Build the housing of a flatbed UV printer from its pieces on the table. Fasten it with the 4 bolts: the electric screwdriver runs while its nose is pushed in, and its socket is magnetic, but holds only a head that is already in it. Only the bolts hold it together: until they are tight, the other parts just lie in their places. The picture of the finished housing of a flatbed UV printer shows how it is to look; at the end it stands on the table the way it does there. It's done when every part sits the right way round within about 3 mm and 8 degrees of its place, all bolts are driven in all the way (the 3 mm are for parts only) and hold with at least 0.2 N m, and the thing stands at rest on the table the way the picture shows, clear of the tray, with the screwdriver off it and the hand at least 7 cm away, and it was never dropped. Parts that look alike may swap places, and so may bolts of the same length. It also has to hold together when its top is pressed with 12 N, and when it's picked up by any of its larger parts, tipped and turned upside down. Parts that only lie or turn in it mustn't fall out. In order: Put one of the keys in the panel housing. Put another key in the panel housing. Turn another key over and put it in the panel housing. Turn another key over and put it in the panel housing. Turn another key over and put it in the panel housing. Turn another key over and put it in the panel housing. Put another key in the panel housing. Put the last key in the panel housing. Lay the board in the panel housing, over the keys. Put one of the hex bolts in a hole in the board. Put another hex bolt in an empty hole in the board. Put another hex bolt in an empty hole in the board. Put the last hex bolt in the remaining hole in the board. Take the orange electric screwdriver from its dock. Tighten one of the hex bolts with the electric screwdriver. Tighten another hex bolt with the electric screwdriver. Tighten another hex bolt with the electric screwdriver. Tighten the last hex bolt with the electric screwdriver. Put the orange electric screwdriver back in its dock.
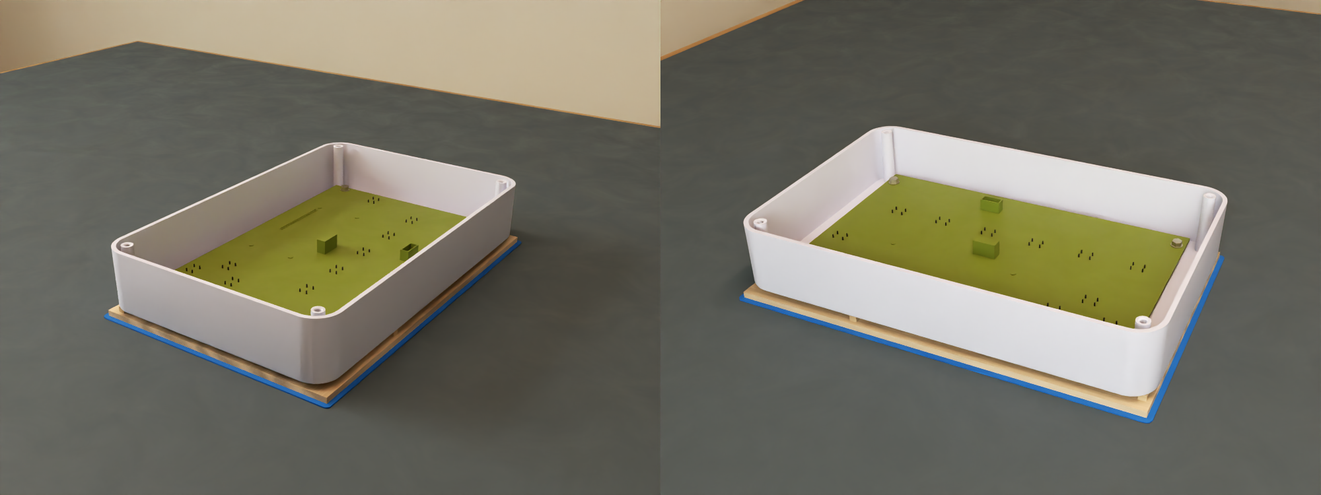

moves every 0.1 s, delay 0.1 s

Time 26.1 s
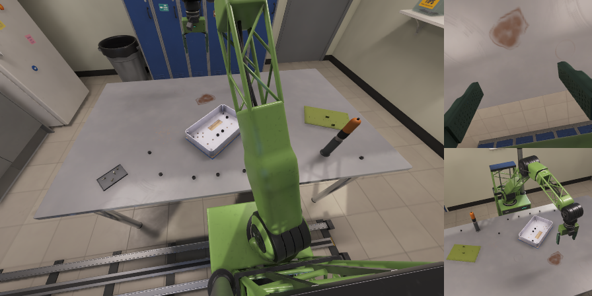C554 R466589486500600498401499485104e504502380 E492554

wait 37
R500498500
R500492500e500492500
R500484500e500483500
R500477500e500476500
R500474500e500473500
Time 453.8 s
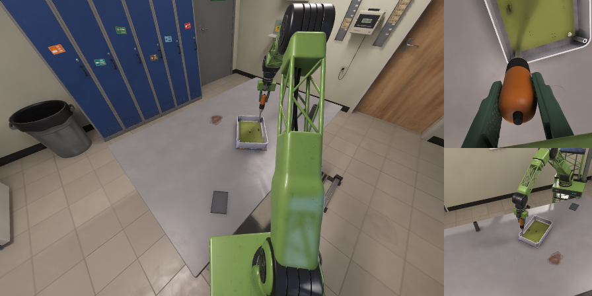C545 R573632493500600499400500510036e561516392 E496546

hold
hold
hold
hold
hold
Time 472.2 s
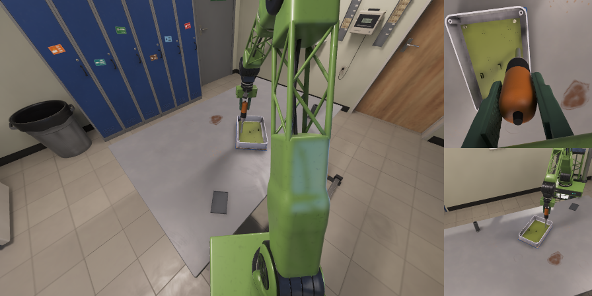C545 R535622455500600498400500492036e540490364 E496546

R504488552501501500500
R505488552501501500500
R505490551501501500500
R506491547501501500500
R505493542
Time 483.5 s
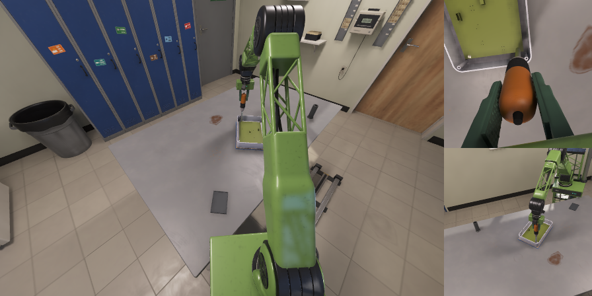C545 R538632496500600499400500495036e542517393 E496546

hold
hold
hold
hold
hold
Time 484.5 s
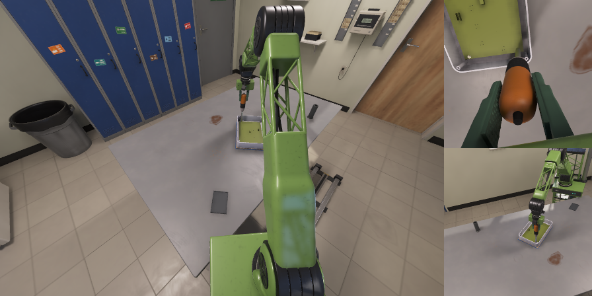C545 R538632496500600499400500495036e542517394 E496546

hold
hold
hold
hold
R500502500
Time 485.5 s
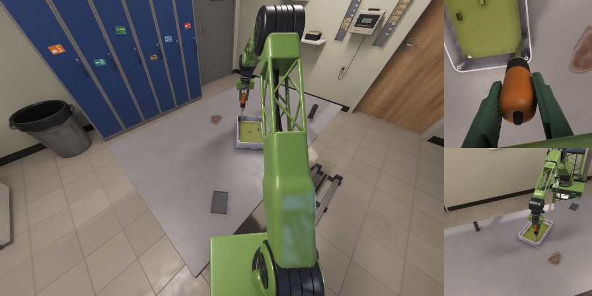C545 R539631496500600499400500495036e542517393 E496546

R505483490500501500500
R512490482500502500500
R519491470500502500500
R523489461500503500500
R525488454500503500500
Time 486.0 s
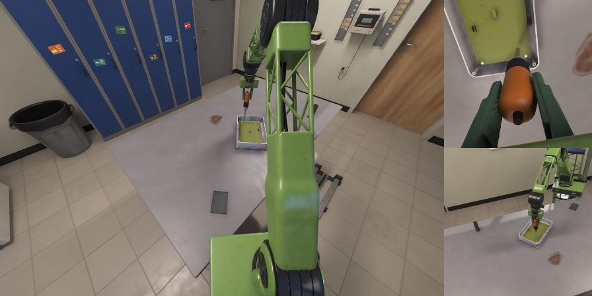C545 R544625486500600499400500497036e544509386 E496546

R526489453499503500500
R524490453499503500500
R522490454500503500500
R519490454500503500500
R518490453499504500500
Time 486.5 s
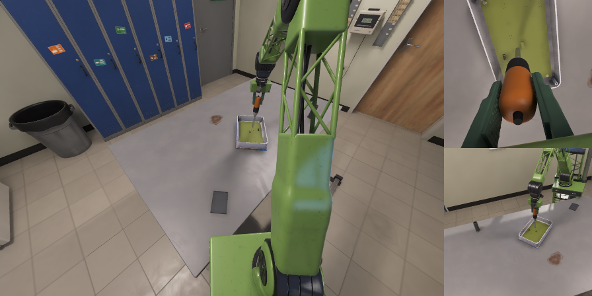C545 R557620462500600499400500503036e551493368 E496546

R518490453499504500500
R517490454499503500500
R515491457500503500500
R513495462500503500500
R509497472
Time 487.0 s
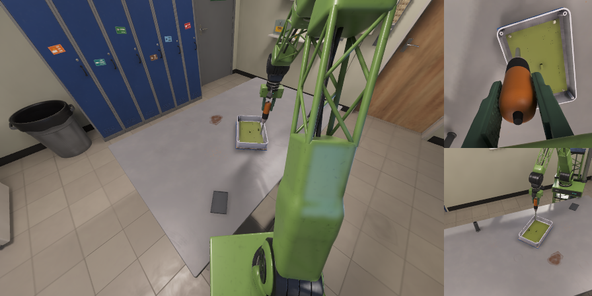C545 R565616438500600500400500510036e556481350 E496546

R505500484499501500500
R502501494
hold
hold
hold
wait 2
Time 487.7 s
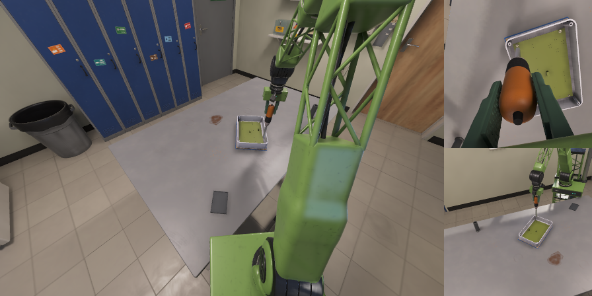C545 R568616432500600499401500511036e557478345 E496546

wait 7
R500500499
R500502499
R501509500
R502516500
R502521500
R501521499
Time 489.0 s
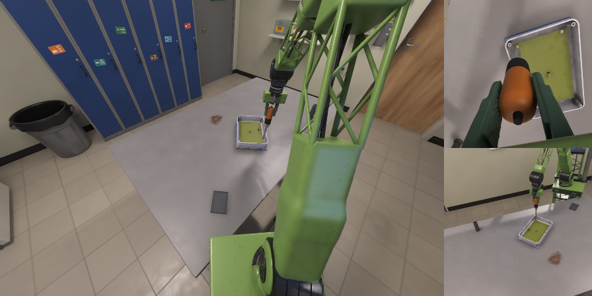C545 R568620432500600499401500511036e557479347 E496546

R500517499
R500511499
R500505499
R501503500
R501501500
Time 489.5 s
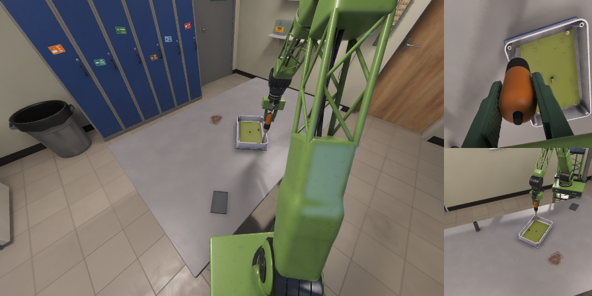C545 R568629431500600499401500511036e558482352 E496546

R500501500
hold
R500500501
hold
R500500501
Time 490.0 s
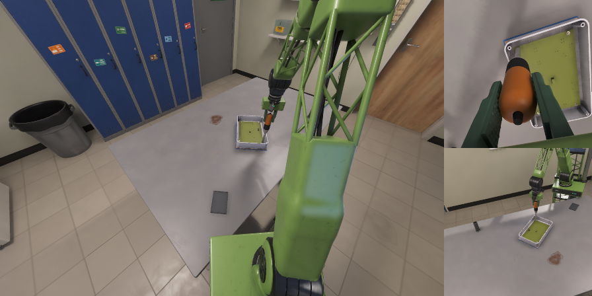C545 R568629431500600499401500511036e558483353 E496546

hold
R499500500
R499500499
R500500499
hold
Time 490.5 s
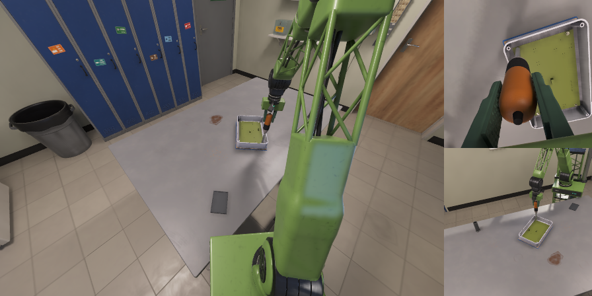C545 R568630432499600498401500511036e558483353 E496546

R501500499
R501500500500500499500
hold
R500501500
R500501500
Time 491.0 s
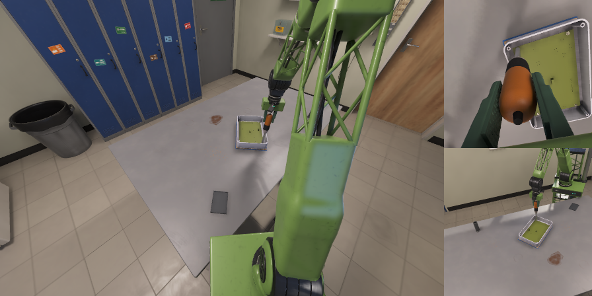C545 R568630431499600499401499511036e558483353 E496546

R500500500
R500500500
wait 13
R500501500
R500502500
R500503500
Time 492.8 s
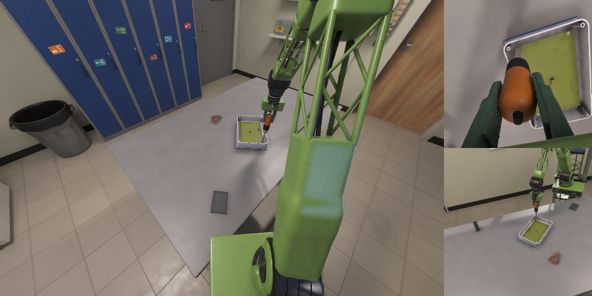C545 R568630431500600499401500511036e558483353 E496546

R501503500
R501503500
hold
R500503500
hold
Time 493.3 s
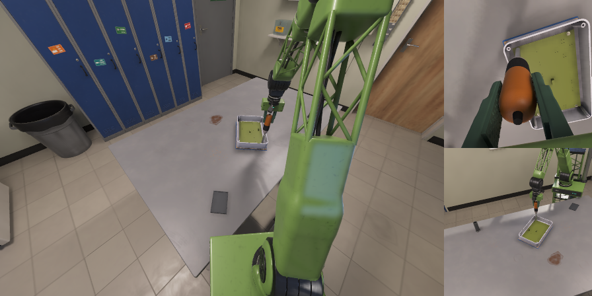C545 R568631431500600499401500511036e558483354 E496546

hold
hold
hold
hold
hold
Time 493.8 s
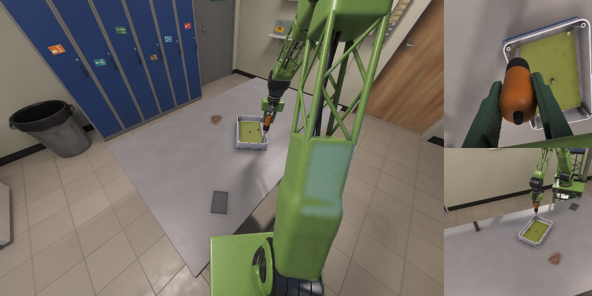C545 R568631431500600499401500511036e558483354 E496546

R500503500
hold
hold
hold
R500503500
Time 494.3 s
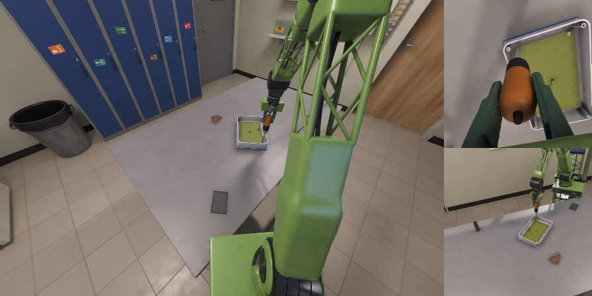C545 R568631431500600499401500511036e558483354 E496546

hold
hold
R501502500
R501503500
hold
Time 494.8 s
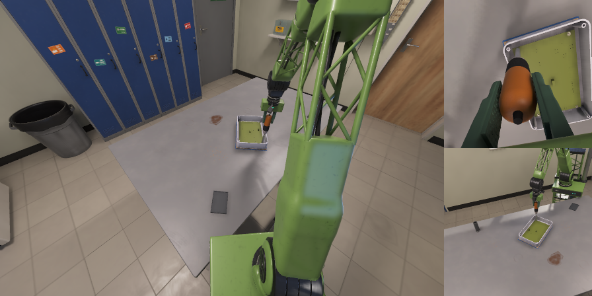C545 R568631431500600499401500511036e558483354 E496546

hold
hold
hold
R501503500
hold
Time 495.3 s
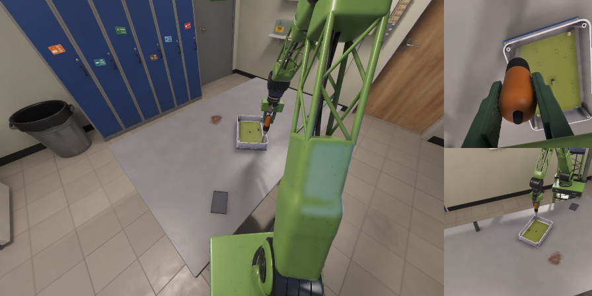C545 R568632431500600499401500511036e558484354 E496546

hold
hold
hold
hold
hold
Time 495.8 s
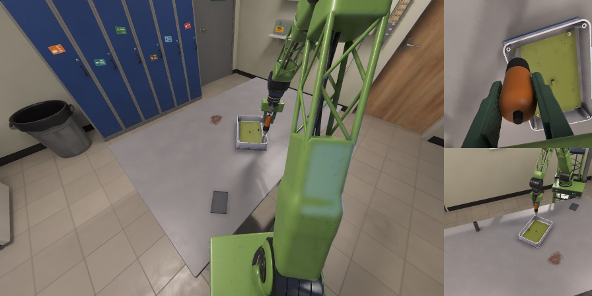C545 R568632431500600499401500511036e558484354 E496546

R500503500
hold
hold
hold
hold
hold
